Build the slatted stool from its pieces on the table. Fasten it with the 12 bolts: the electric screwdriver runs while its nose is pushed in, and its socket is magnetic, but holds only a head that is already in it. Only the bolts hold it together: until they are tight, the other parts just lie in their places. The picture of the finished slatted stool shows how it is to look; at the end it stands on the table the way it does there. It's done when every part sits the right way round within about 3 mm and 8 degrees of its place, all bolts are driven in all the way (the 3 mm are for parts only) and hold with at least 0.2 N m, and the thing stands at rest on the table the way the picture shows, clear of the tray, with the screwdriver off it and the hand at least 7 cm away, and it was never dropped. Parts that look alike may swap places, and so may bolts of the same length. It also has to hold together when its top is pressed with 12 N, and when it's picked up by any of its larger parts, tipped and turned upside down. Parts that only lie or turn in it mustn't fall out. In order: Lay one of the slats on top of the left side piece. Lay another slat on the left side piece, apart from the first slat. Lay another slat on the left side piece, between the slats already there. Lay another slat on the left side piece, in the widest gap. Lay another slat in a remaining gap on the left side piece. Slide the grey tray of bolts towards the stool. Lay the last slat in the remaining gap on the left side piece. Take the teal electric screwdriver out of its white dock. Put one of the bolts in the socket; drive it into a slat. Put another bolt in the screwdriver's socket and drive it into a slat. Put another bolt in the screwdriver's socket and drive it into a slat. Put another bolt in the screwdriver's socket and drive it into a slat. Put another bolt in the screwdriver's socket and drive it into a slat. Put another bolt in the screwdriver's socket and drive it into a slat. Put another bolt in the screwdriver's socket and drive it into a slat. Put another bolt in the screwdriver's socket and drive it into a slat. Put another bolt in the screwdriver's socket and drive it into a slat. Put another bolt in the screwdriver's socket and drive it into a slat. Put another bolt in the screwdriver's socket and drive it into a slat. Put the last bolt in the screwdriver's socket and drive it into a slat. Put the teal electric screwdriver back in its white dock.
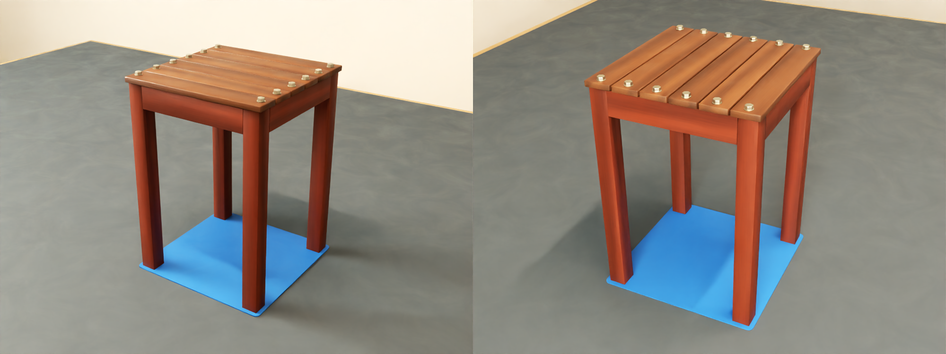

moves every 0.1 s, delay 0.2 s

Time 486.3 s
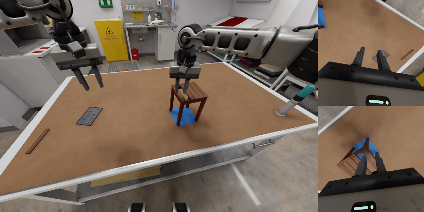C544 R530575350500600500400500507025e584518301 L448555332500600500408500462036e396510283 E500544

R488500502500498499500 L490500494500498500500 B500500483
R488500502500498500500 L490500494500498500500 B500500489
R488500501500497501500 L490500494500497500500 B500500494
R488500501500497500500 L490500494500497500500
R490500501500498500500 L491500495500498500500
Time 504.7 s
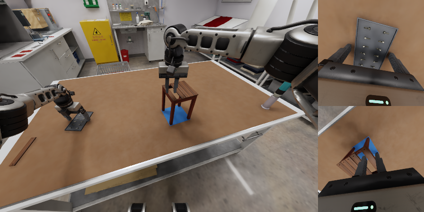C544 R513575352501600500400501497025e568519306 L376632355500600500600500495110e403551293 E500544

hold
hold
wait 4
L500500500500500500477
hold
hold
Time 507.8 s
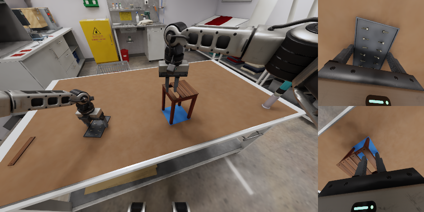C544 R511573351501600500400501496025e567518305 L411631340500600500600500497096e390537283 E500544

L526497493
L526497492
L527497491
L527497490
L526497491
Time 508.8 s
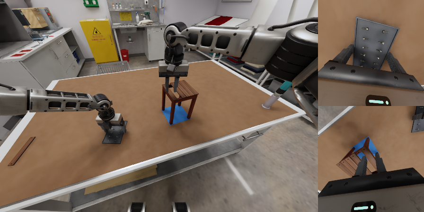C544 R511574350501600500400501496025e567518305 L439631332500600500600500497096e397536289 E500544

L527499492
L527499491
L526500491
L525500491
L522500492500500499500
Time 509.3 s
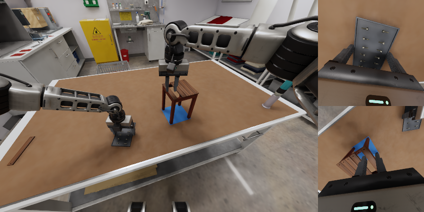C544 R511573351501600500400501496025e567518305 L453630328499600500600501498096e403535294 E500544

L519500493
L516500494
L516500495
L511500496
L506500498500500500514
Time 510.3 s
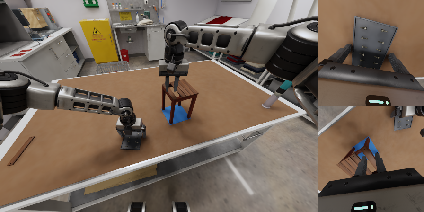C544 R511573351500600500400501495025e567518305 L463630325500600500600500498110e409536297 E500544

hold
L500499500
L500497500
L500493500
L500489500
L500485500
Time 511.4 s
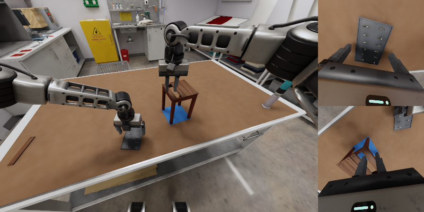C544 R511573351500600500400500496025e567517305 L463620325500600500600500498110e407530296 E500544

L501492501
hold
L500500500
hold
hold
hold
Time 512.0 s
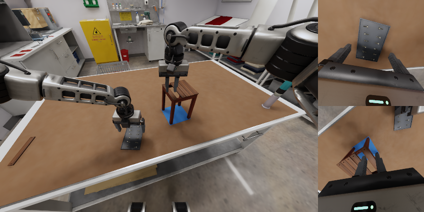C544 R511573351500600500400501496025e567518305 L463617325500600500600500498110e406529296 E500544

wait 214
L498500500
L492500499
L484500498500499500497
L473501496
L464500494500498500497
L456499492
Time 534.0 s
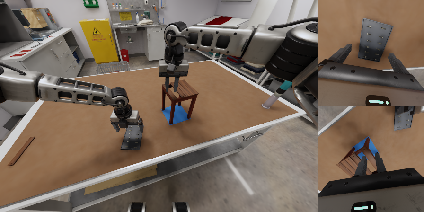C544 R511573351500600500400500496025e567518305 L458617324500600500600500498107e401529293 E500544

L451498491499498500497
L449498491499498500500
L449498492500498500497
L449499492500498500500
L450499492500498500497
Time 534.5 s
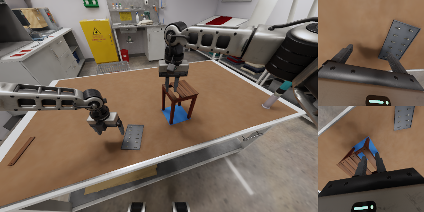C544 R511573351500600500400500496025e567518305 L434616319500600500600500502098e383528276 E500544

L450499493500498500500
L450500493500498501497
L450500492500498501500
L450500492500498500497
L449500492500498500500
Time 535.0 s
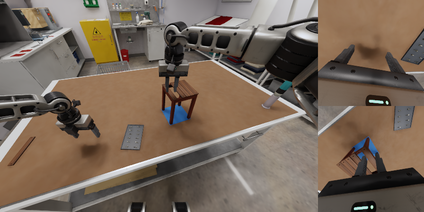C544 R511573351500600500400500496025e567518305 L404616314500600500600500506092e373530257 E500544

L448500491500498501497
L449499491500498501500
L450500491500498500497
L450500492500498500500
L450501492499498500497
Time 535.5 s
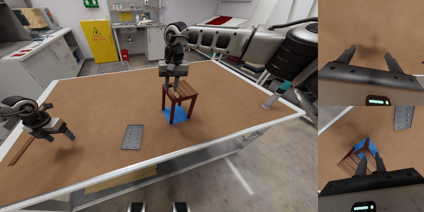C544 R511573351500600500400500496025e567518305 L379616310500600500600500509083e370532243 E500544

L451501491499498501500
L450501492500498501497
L449501492500497500500
L450501492500498500497
L452500492500498501500
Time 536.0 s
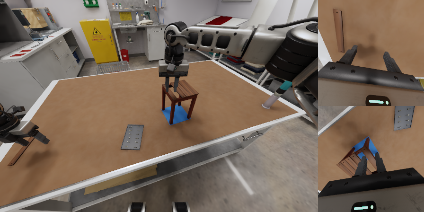C544 R511573350500600500400500496025e567518305 L352616305501600500599500513077e369533241 E500544

L457499492501498501497
L465498493e503499514
L476498495500499501497
L488499498
L497501499500500500497
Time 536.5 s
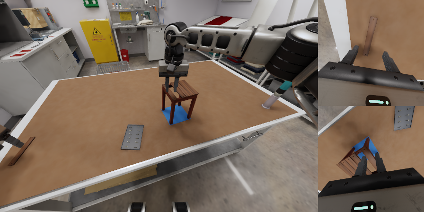C544 R511573351501600500400501495025e567517305 L330616301501600500599499516068e371533248 E500544

hold
L500500500500500500497
hold
L500500500500500500497
hold
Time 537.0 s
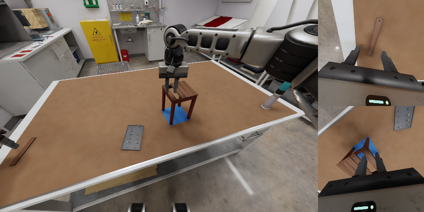C544 R513575352501600500400501497025e568519306 L329617305500600500599499515062e371535252 E500544

L500500500500500500497
hold
L500500500500500500497
hold
L500500500500500500497
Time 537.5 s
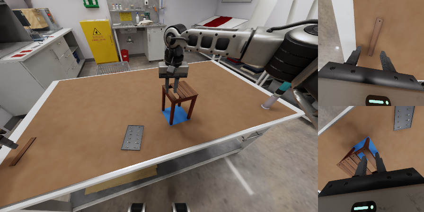C544 R513575352500600500400501497025e568519306 L329617305501600500599499515053e371535252 E500544

hold
L500500500500500500496
hold
hold
hold
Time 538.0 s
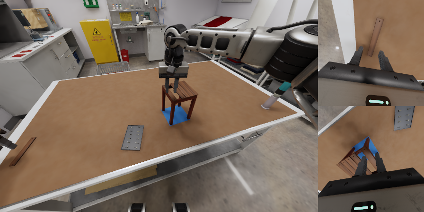C544 R513575352500600500400501497025e568519306 L329617305501600500599499515046e371535252 E500544

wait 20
L500501501
L500506503
L501515505499501500500
L501524507
L502529508500501500500
L503528507
L503521504
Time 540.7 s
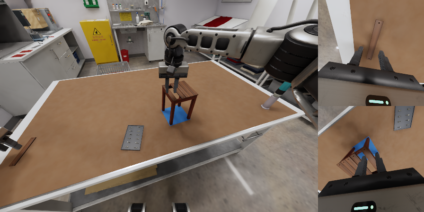C544 R513575352500600500400501497025e568519306 L330625307501600499599499514046e374540260 E500544

L501510502
L500503500
hold
hold
hold
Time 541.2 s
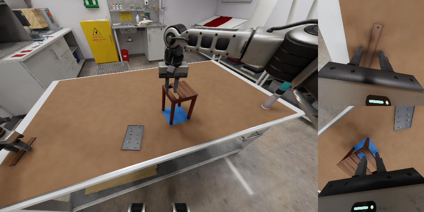C544 R513575352500600500400500497025e568519305 L331632309501600500599499513046e375544263 E500544

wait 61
L500500500500501500497
hold
L500500500500500500497
hold
L500500500500500500497
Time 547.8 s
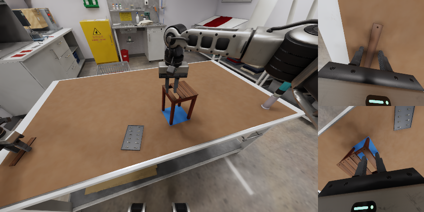C544 R513575352500600500400501497025e568519306 L331632309501600500599499513040e375544263 E500544

hold
L500500500500500500497
hold
L500500500500500500497
hold
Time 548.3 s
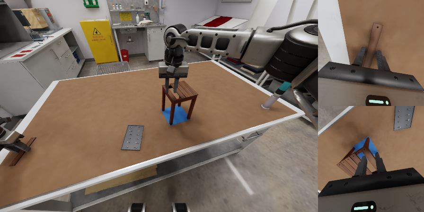C544 R513575352500600500400501497025e568519306 L331632309501600500599499513034e375544263 E500544

L500500500500500500497
hold
L500500500500500500497
hold
L500500500500500500497
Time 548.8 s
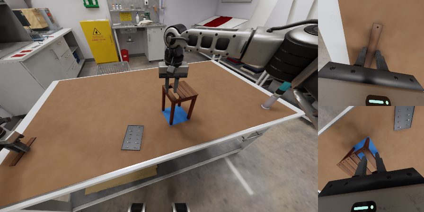C544 R513575352500600500400501497025e568519306 L331632309501600500599499513025e375544263 E500544

hold
L500500500500500500497
hold
L500500500500500500497
L500498500
L500497500500500500497
L500495500
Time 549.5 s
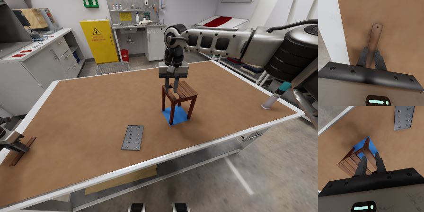C544 R513575352501600500400501497025e568519306 L331632309501600500599499513022e375544263 E500544

L499492500
L499489500
L500487500
L500483501
L500479501
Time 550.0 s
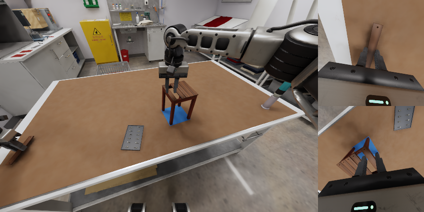C544 R513575352501600500400501497025e568519306 L331627309501600500599499513022e374541261 E500544

L500473500
L500470500
L500472500
L501477500
L501486499
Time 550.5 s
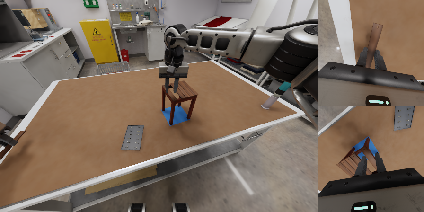C544 R513575352501600500400501497025e568519306 L330613309500600500599500513022e371534254 E500544

hold
hold
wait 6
B500500501
R498500500 L499500498 B500500505
R495500500500499500500 L497500494500499501500 B500500510
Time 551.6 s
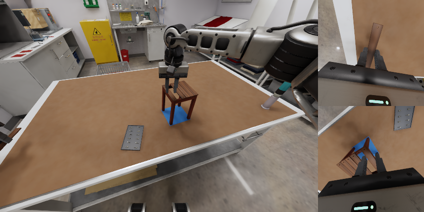C544 R513575352500600500400501497025e568519306 L331610309501600500599499513022e371533253 E500544

R491500501500498500500 L494500489500498500500 B500500516
R489500501500497500500 L492500486500497500500 B500500522
R488500501500497500500 L492500484500497500500 B500500529
R487500500500498500500 L492500484500497500500 B500500534
R488500500500498500500 L492500483500497500500 B500500539
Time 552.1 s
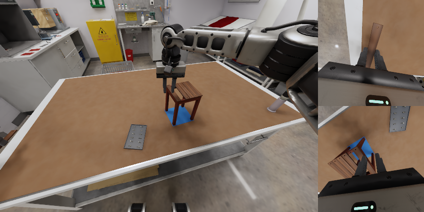C543 R509574352500600500400500492025e564519308 L329609300500600500598500518022e371533244 E500544

R489500501500497500500 L493500484500498500500 B500500544
R489500501500497500500 L494500485500498500500 B500500549
R488500500501498500500 L494500486500498500500 B500500554
R489500500501498500500 L494500486500497500500 B500500559
R490500500500498500500 L495500486 B500500563
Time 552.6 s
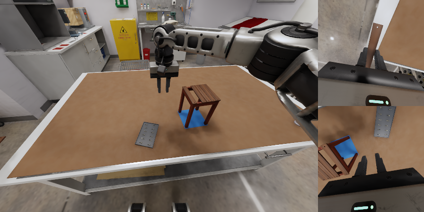C544 R498574353500600500401500484025e554518312 L324609287500600500597500526022e370532233 E500544

R491500500500498500500 L495500487500498500500 B500500567
R491500500500498500500 L495500489500498500500 B500500570
R492500500500498500500 L496500489500498500500 B500500574
R493500499500498500500 L497500490 B500500577
R493500499 L497500490500499500500 B500500579
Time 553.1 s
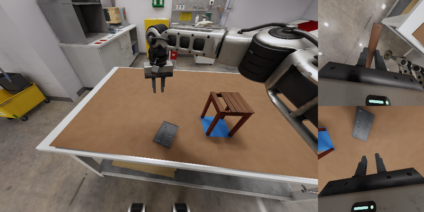C544 R488576348501600500403501477025e548521308 L319611269500600500594500533022e370535222 E500544

R494500500500499500500 L497500492500498500500 B500500581
R495500500 L497500493 B500500583
R496500500500499500500 L498500493500499500500 B500500585
R496500500501499500500 L498500494 B500500586
R497500499501499500500 L498500496500499500500 B500500587
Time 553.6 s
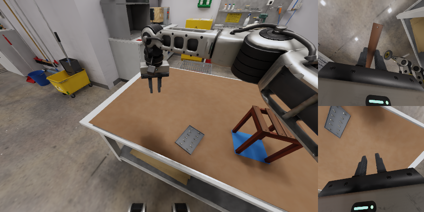C544 R483576347501600500404501474025e543522308 L317611262500600500593500536022e370535217 E500544

R498500500 L499500497 B500500587
R499499500 B500500587
B500500586
R501500500 L501500502 B500500585
R502500500 L501500503 B500500583
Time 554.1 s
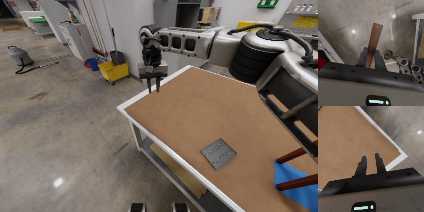C544 R485574347501600500404501472025e546520308 L320609259500600500593500538022e374533216 E500544

R503500500 L501500504500501500500 B500500582
R503500500 L501500504 B500500580
R504500500500501500500 L502500505500501500500 B500500577
R505500500 L503500506500501500500 B500500574
R506500501500502500500 L503499508 B500500571
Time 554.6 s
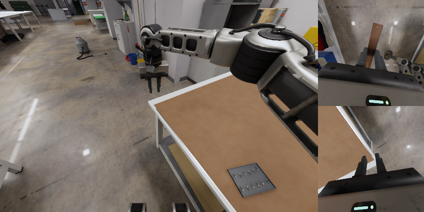C544 R488574351501600500403501474025e545519312 L320609269500600500594500535022e372532220 E500544

R507500501 L503499509500501500500 B500500567
R507500500500502501500 L503500510500502500500 B500500563
R508500500 L504500510500502500500 B500500559
R508500500500502500500 L504500511500502500500 B500500555
R508500500 L505500512500502500500 B500500550
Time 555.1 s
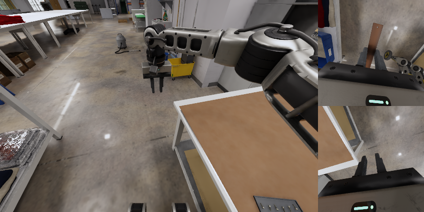C544 R493575353500600500402500480025e552520311 L322610278500600500595500530022e371534230 E500544

R510500500500502500500 L505500513500502500500 B500500545
R511500500500503500500 L506499514500502500500 B500500540
R511500500 L507499515500502500500 B500500534
R511500500500502500500 L506500515500503500500 B500500529
R512500499500503500500 L507500515500503500500 B500500523
